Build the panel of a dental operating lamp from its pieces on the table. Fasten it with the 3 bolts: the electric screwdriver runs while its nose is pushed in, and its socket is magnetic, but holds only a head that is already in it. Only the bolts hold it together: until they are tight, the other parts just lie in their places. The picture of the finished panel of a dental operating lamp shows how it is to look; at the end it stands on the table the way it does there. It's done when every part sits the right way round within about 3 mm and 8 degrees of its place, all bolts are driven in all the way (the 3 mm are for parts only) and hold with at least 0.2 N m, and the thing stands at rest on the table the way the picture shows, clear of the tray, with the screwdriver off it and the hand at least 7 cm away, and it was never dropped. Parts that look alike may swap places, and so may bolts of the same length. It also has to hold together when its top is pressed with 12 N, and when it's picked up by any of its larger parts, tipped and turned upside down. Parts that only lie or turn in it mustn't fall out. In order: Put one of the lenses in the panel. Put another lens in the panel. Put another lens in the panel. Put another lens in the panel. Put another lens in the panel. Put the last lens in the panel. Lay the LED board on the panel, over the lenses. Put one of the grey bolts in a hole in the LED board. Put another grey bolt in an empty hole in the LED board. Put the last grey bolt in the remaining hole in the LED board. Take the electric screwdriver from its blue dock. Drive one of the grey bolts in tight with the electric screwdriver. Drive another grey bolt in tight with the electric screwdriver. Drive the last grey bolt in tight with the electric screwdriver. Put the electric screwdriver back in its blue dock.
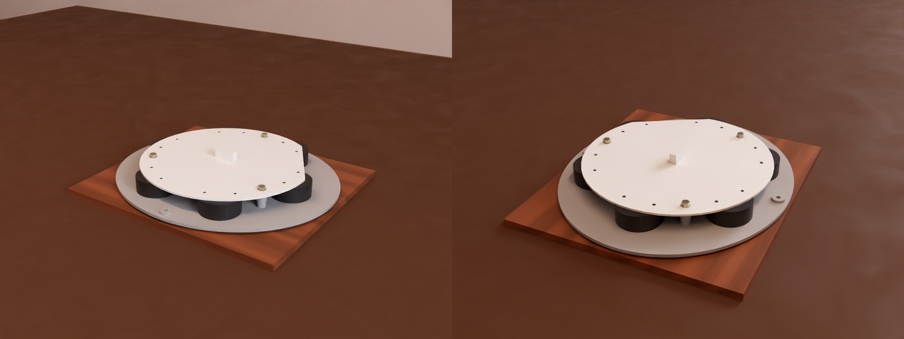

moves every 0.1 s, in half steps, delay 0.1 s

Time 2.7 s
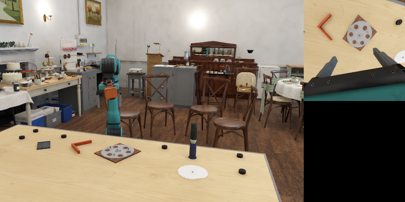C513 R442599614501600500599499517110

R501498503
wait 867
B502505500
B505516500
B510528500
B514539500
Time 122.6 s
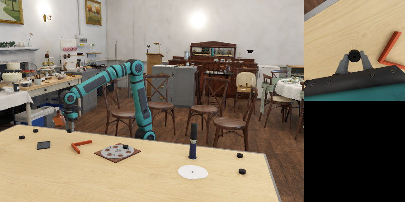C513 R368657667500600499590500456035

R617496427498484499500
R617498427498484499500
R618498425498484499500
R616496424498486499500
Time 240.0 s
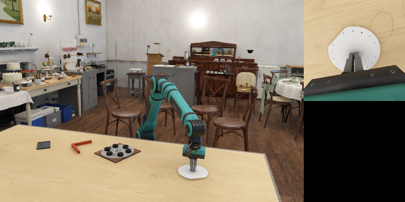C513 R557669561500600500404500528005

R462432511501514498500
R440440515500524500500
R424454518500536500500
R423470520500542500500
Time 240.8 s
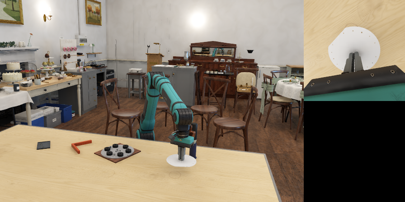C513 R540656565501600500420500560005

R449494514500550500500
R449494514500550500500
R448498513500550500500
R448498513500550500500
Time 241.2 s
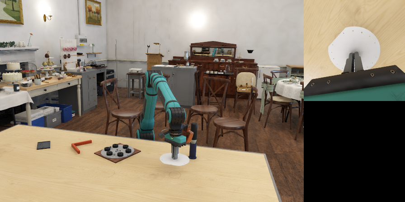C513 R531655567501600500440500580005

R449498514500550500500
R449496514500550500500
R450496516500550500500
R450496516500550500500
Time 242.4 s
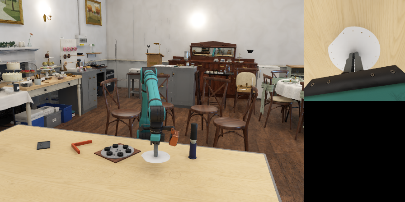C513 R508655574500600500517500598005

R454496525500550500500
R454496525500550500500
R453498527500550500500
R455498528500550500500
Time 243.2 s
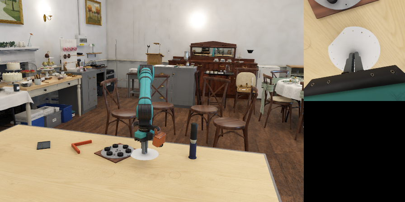C513 R492655582501600500570500571005

R457498534500550500500
R459496534500550500500
R459496534500550500500
R459496534499550502500
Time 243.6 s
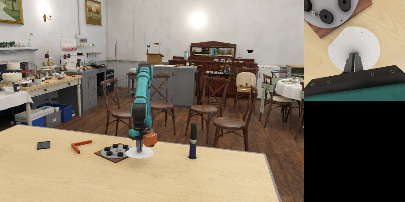C513 R485655587501600500588499548005

R460496535499550502500
R462498536499550502500
R464498537500550500500
R464498537500550500500
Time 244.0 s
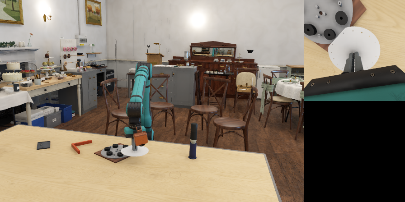C513 R478655593500600500598500521005

R464496537500550500500
R464496537499550502500
R463496539500550500500
R465498540500550500500
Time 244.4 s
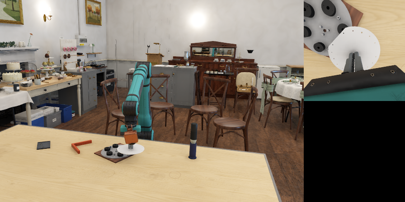C513 R472655599500600500600500493005

R465496540500550500500
R462498541499550502500
R460500544501550503500
R455500549501550503500
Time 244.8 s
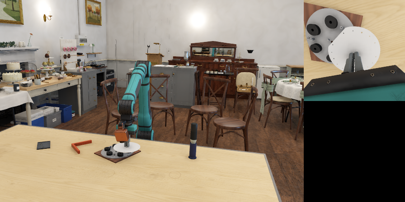C513 R467655604501600500595499468005

R445504559500548500500
R441510563500544500500
R442522562500534500500
R455530550500522500500
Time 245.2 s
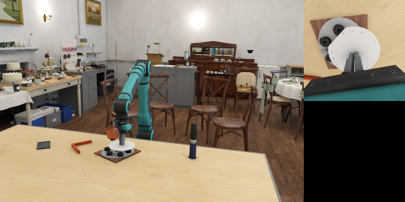C513 R458656613500600500583500444005

R471534532
R486530517
hold
R500508504
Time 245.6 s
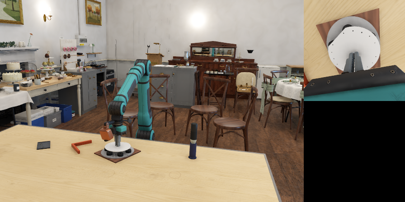C513 R452662619501600500577500436005

hold
R502498501
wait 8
R501500503
R504504502
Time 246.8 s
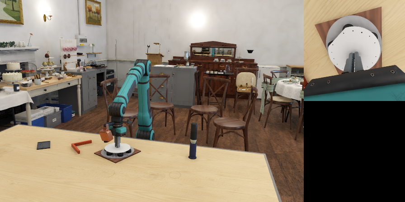C513 R452663619500600500577500436005

R504506502
hold
R502502501499502502500
R501502503
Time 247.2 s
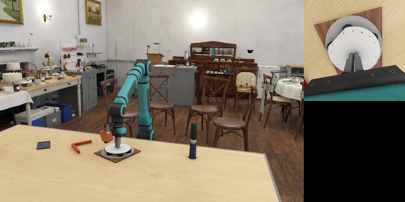C513 R452664619500600500577500436005

R502502501
hold
R502500501
hold
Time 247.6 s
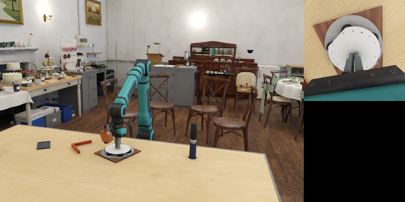C513 R452665619500600500576500435005

R501500503
hold
hold
hold
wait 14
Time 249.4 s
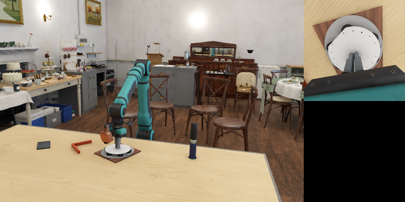C513 R452665619500600500576500435005

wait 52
R501498503
hold
hold
R502500501
R502498501
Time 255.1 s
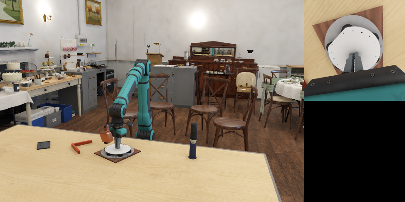C513 R452665619500600500576500435005

hold
R501498503
hold
hold
hold
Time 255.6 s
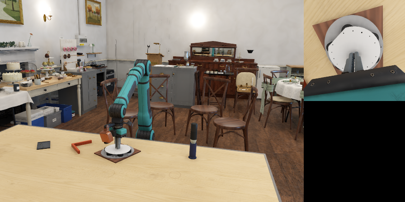C513 R452665619500600500576500436005

hold
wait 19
R501498503500500500514
hold
hold
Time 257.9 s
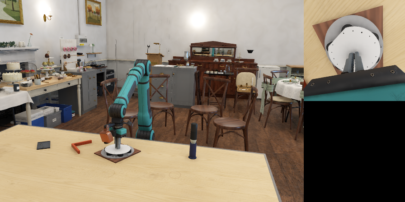C513 R452665619500600500576500436017

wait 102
R502492501
R502482501
R497472501
R489464503
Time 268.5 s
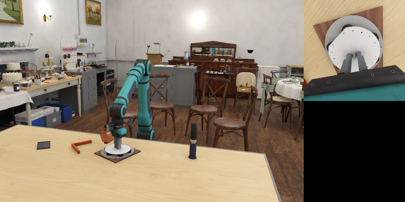C513 R452664619500600500576500435019

R470464504500504500500
R443470508500510500500
R422478510500522500500
R409486512500534500500
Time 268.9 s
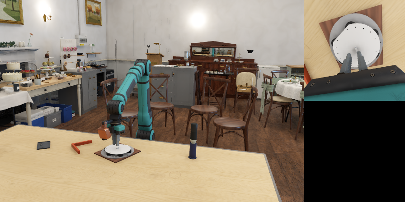C513 R447659620500600500574500433019

R411490513500542500500
R418492513500548500500
R425494512501548503500
R433496511501550503500
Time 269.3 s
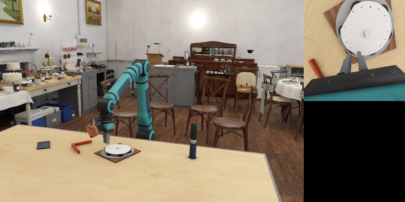C513 R432658621501600500557499418019

R433496509499548502500
R433496509500550500500
R433496509500548500505
R436498509500550500500
